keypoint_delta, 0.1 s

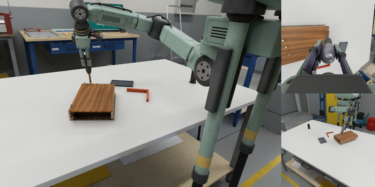R -248 244 934, -2 91 40, -7 -40 91, 33. Base. Camera 460, 2 40 92, 100 -5 0

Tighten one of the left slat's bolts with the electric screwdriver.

R489480525500498493502519462 B500500500
